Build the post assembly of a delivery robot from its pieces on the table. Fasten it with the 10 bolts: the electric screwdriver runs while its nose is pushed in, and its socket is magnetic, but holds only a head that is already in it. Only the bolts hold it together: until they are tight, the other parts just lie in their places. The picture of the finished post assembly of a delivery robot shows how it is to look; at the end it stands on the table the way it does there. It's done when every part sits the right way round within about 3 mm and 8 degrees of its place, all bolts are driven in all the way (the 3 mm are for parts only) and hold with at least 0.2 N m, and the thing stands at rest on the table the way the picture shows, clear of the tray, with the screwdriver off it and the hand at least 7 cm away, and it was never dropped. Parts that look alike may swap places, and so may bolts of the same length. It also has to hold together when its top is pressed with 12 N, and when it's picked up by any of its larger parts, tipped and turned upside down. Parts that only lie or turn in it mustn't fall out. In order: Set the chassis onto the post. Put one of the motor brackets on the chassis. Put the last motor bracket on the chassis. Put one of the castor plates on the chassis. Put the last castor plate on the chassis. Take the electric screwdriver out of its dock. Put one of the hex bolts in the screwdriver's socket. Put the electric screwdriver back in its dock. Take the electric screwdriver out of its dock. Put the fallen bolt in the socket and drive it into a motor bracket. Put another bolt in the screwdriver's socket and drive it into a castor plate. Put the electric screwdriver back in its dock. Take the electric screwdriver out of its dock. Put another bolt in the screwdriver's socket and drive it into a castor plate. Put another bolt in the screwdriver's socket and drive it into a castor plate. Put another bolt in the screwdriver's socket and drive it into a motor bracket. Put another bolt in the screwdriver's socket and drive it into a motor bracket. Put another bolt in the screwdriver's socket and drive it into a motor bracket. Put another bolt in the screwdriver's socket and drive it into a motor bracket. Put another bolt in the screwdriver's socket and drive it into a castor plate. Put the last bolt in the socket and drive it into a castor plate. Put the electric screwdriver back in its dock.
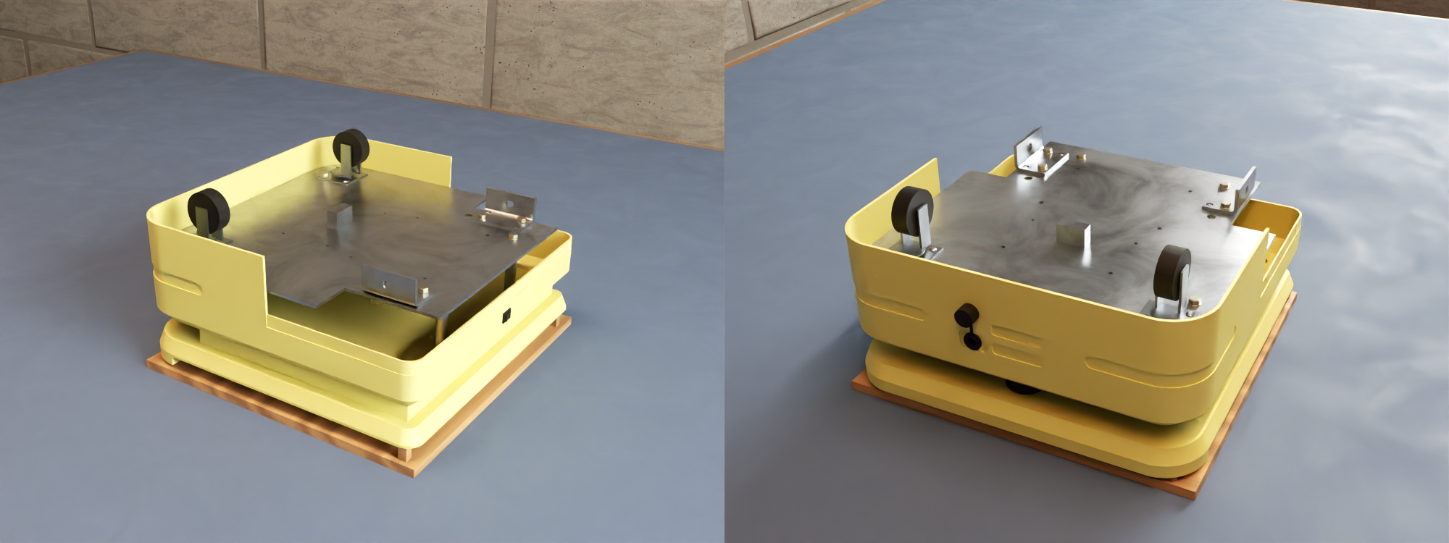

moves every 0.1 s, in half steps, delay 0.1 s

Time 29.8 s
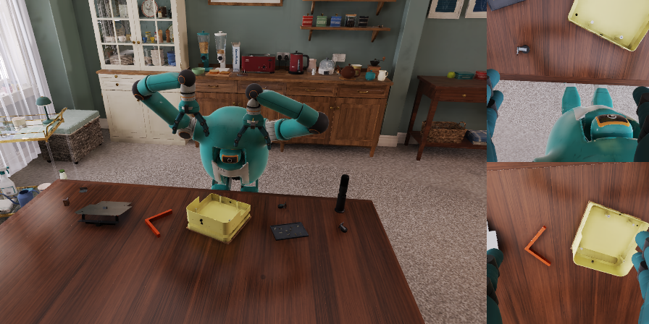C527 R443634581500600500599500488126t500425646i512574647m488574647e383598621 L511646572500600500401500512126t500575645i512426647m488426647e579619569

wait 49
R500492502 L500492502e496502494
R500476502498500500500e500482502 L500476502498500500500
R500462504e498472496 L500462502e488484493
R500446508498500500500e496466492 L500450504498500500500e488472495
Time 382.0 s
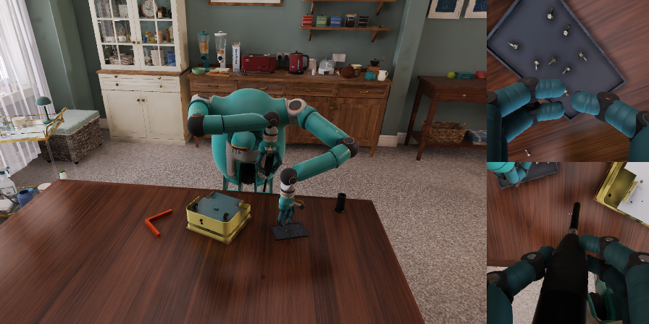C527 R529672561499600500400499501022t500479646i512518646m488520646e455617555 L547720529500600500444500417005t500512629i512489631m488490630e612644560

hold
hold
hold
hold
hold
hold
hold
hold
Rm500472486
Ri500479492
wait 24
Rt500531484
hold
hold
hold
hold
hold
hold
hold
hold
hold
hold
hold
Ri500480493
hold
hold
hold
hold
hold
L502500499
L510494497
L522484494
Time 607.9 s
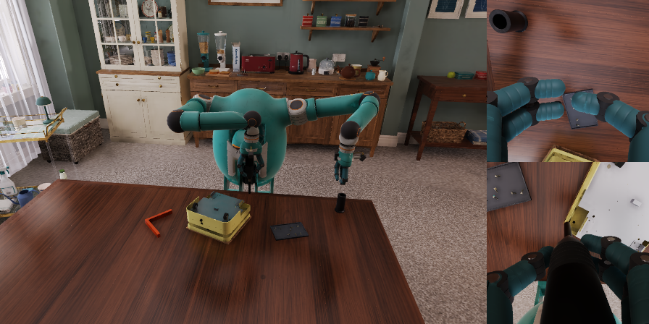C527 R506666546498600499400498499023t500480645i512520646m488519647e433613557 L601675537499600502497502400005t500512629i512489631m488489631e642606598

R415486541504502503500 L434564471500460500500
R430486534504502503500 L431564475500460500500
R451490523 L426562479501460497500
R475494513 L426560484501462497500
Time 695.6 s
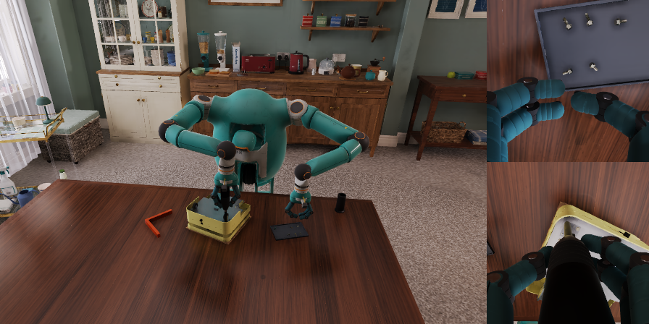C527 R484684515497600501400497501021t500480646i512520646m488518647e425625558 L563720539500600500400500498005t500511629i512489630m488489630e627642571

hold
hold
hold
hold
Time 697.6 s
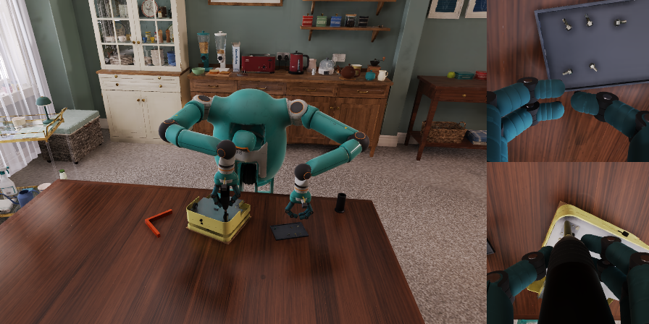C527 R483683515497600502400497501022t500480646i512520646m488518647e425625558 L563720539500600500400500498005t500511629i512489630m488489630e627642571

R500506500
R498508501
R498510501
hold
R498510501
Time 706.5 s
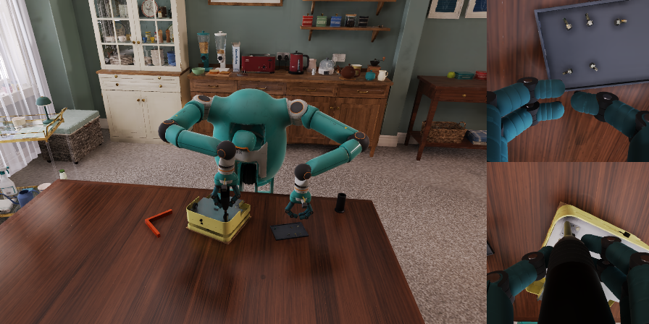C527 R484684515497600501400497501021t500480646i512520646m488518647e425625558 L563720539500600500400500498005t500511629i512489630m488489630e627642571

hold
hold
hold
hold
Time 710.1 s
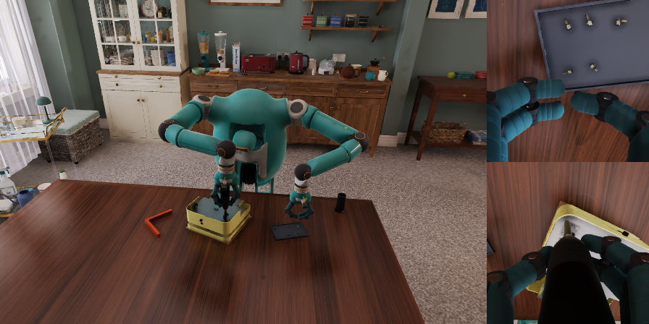C527 R483683515497600502400497501021t500480646i512520646m488518647e425625558 L563720539500600500400500498005t500511629i512489630m488489630e627642571

hold
hold
R499500498
hold
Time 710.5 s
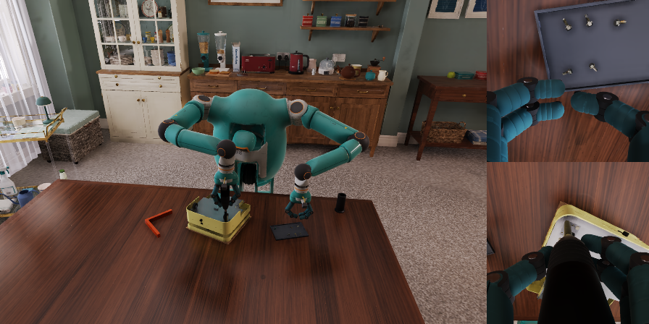C527 R483683515497600501400497501021t500480646i512520646m488518647e424625558 L563720539500600500400500498005t500511629i512489630m488489630e627642571

hold
R500498500
hold
R500496500
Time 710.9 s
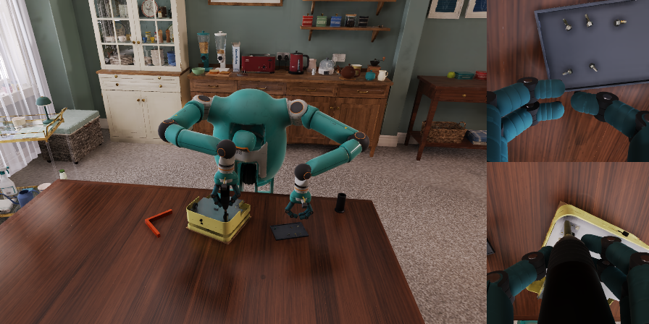C527 R483683515497600501400497501021t500480646i512521646m488518647e425625558 L563720539500600500400500498005t500511629i512489630m488489630e627642571

R499494498
hold
hold
R500498500
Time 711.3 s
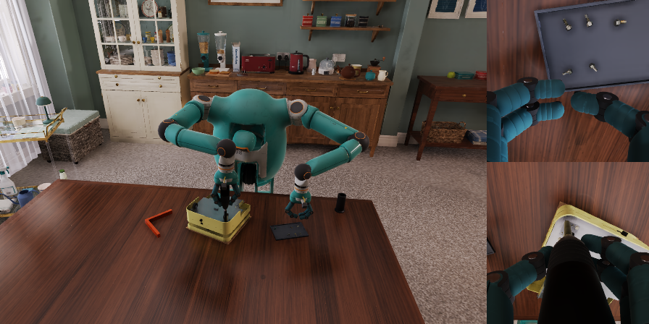C527 R483683515497600501400497501021t500480646i512521646m488518647e424624558 L563720539500600500400500498005t500511629i512489630m488489630e627642571

hold
hold
R500498500
R500496500
R500490500
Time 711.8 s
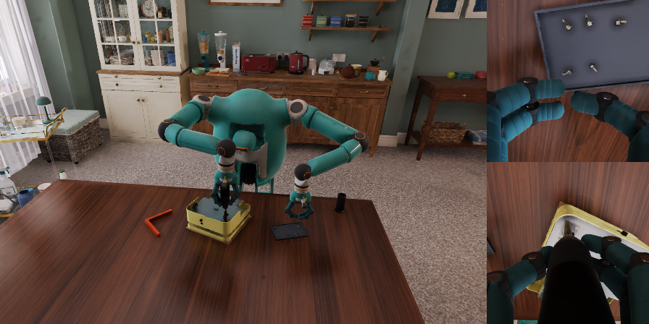C527 R483683515497600501400497501021t500480646i512521646m488518647e424624558 L563720539500600500400500498005t500511629i512489630m488489630e627642571

R500484500
R500476500
R498466501
R498468501
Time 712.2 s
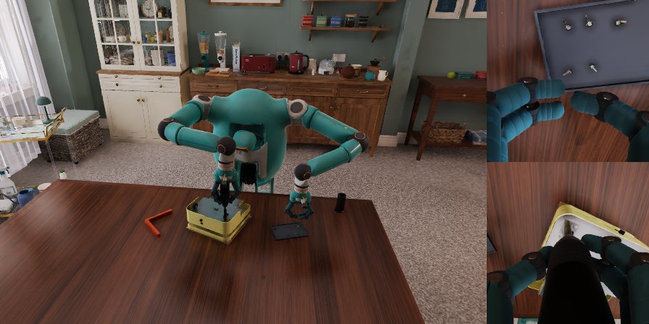C527 R483679515497600500400497501021t500480646i512521646m488518647e424623558 L562720539500600500400500498005t500511629i512489630m488489630e627642571

R500478500
R502488499
R502494499
hold
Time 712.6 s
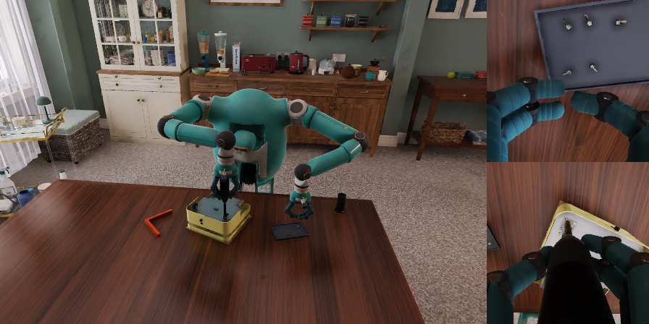C527 R483674515497600500400497501021t500480646i512521646m488518647e424620558 L562720539500600500400500498005t500511629i512489630m488489630e627642571

hold
hold
hold
hold
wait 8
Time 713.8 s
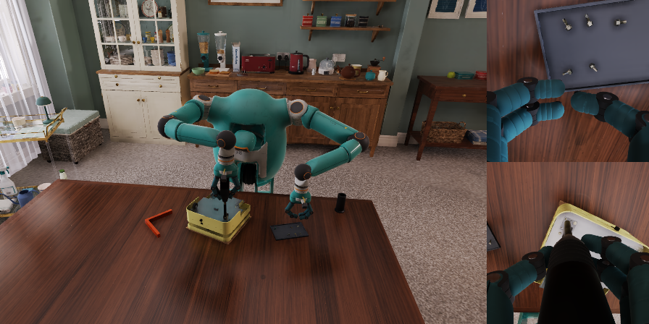C527 R483674515497600501400497501021t500480646i512521646m488518647e425620558 L562720539500600500400500498005t500511629i512489630m488489630e627642571

hold
hold
hold
hold
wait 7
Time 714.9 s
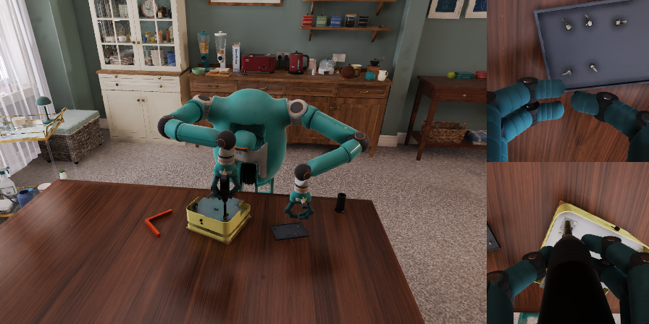C527 R483674515497600501400497501021t500480646i512521646m488518647e425620558 L562720539500600500400500498005t500511629i512489630m488489630e627642571

hold
hold
hold
hold
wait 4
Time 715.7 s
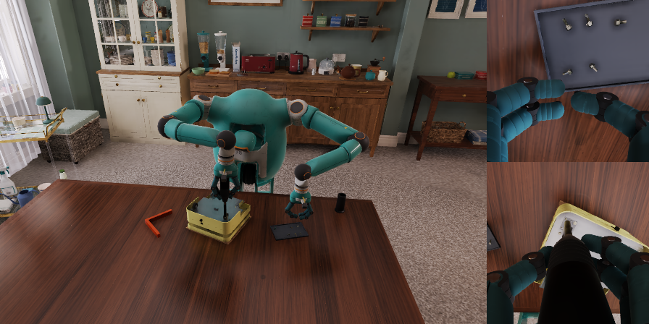C527 R483674515497600501400497501021t500480646i512521646m488518647e425620558 L562720539500600500400500498005t500511629i512489630m488489630e627642571

hold
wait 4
R501500502
R501506502
R501516502
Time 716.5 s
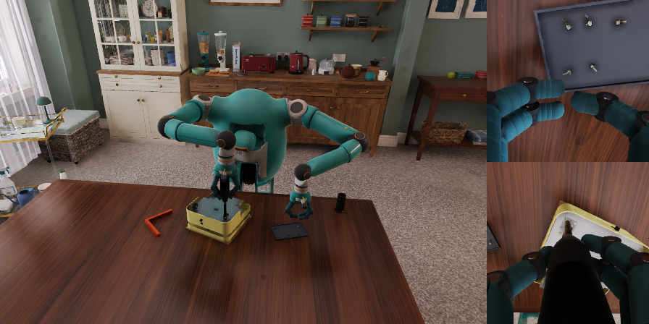C527 R483675515497600501400497501021t500480646i512521646m488518647e425620558 L562720539500600500400500498005t500511629i512489630m488489630e627642571

R502524504
R502524504
R501520502
R501516502
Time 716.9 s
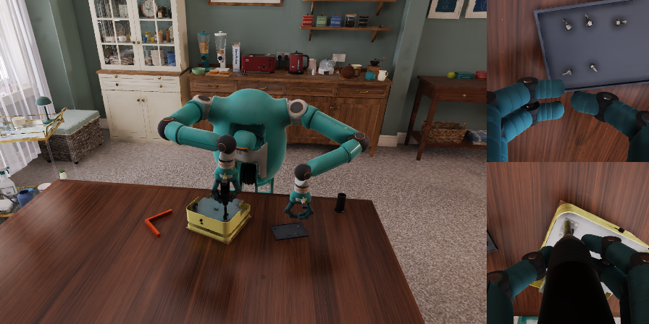C527 R484679515497600501400497501021t500480646i512521646m488518647e424623558 L562720539500600500400500498005t500511629i512489630m488489630e627642571

R501510502
hold
hold
hold
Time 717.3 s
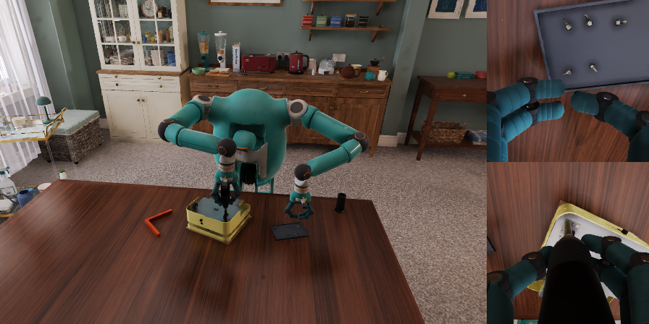C527 R484682516497600501400497501021t500480646i512521646m488518647e424624558 L562720539500600500400500498005t500511629i512489630m488489630e627642571

hold
hold
hold
hold
hold
hold
hold
R499498498
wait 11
R500502500
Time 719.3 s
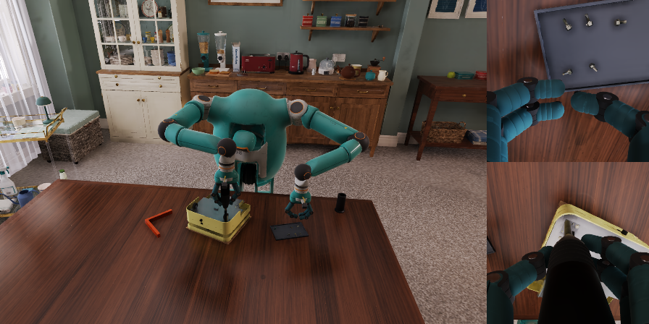C527 R484682515497600501400497501021t500480646i512521646m488518647e424624558 L562720539500600500400500498005t500511629i512489630m488489630e627642571

R500504500
hold
hold
hold
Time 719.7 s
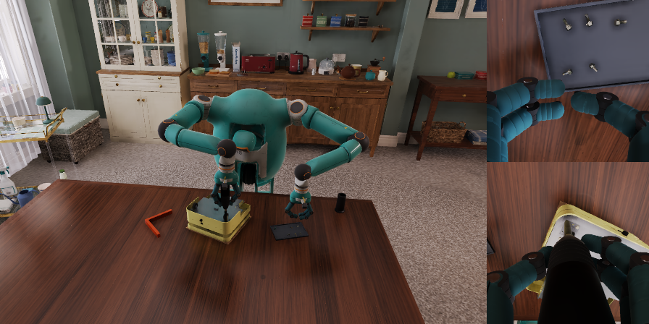C527 R484683515497600501400497501021t500480646i512521646m488518647e424625558 L562720539500600500400500498005t500511629i512489630m488489630e627642571

hold
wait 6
Ri500473487
hold
hold
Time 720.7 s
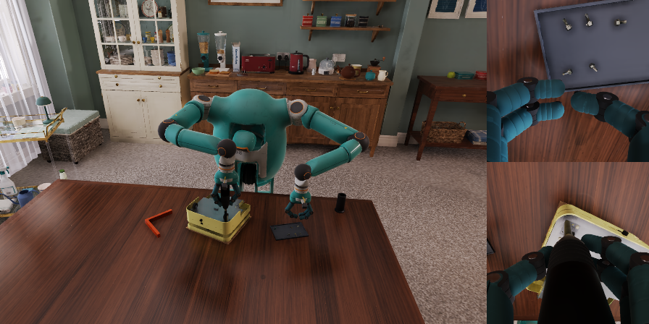C527 R484683515497600501400497501021t500480646i512521646m488518647e424625558 L562720539500600500400500498005t500511629i512489630m488489630e627642571

hold
hold
hold
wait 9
R500502500
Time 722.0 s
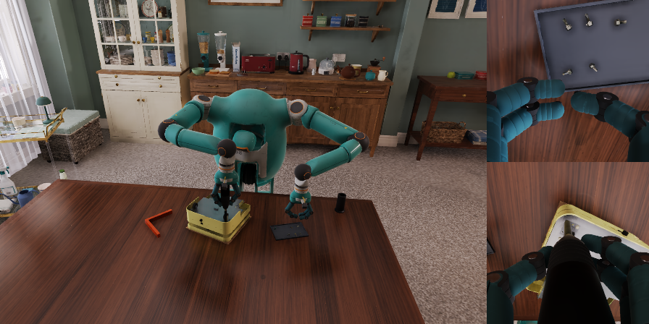C527 R484683515497600501400497501021t500480646i512521646m488518647e424625558 L562720539500600500400500498005t500511629i512489630m488489630e627642571

R500508500
R501512502
R499514503
hold
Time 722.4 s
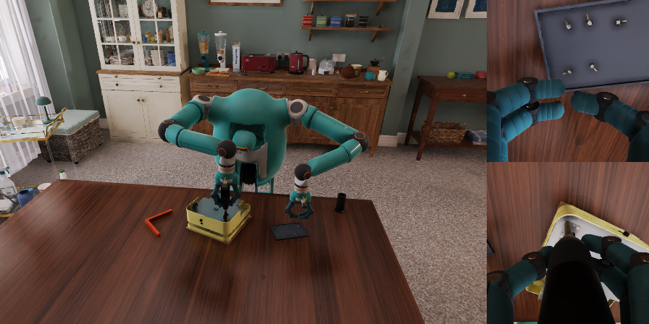C527 R484684515497600500400497501021t500481646i512521646m488518647e424625558 L562720539500600500400500498005t500511629i512489630m488489630e627642571

L502500499
R499510503
hold
R498510501
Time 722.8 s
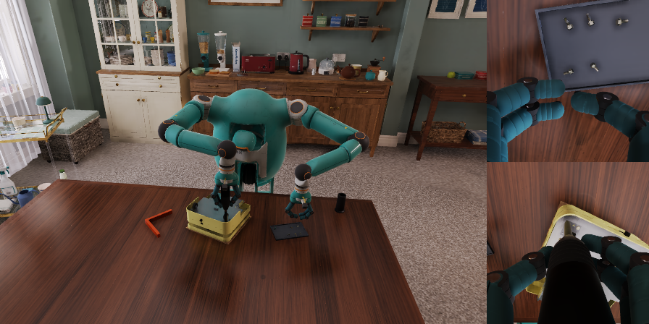C527 R484684516497600500400497501021t500481646i512521646m488518646e424625558 L563720539500600500400500498005t500511629i512489630m488489630e627642571

hold
hold
R499510503
hold
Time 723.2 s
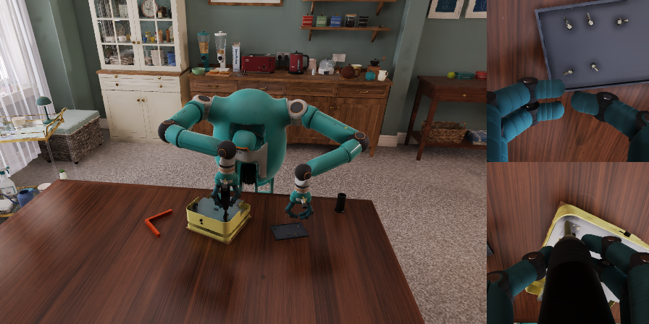C527 R484685516497600500400497501021t500481646i512521646m488518646e424625558 L563720539500600500400500498005t500511629i512489630m488489630e627642571

hold
R498510501
hold
R498512501
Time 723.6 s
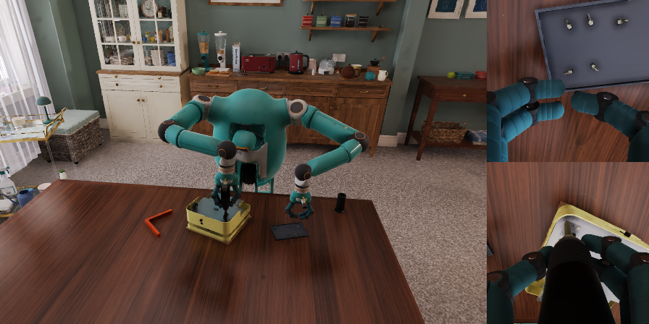C527 R484685516497600500400497501021t500481646i512521646m488518646e424626558 L563720539500600500400500498005t500511629i512489630m488489630e627642571

hold
hold
hold
hold
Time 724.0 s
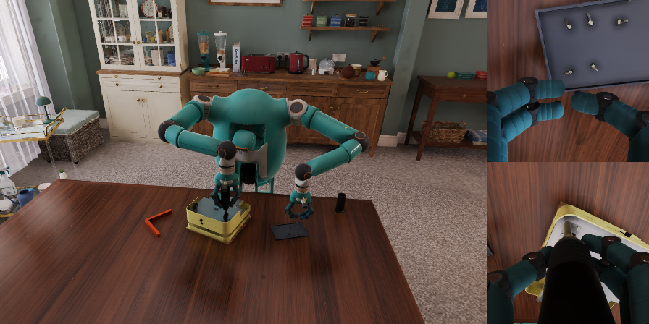C527 R484685516497600500400497501021t500481646i512521646m488518646e424626558 L563720539500600500400500498005t500511629i512489630m488489630e627642571

hold
R499512503
hold
hold
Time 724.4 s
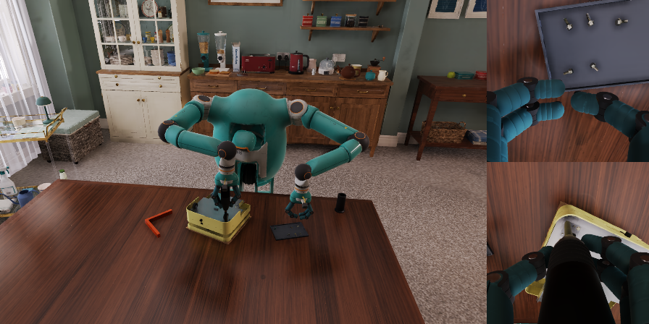C527 R484685516497600500400497501021t500481646i512521646m488518646e424626558 L563720539500600500400500498005t500511629i512489630m488489630e627642571

hold
hold
R498512501
hold
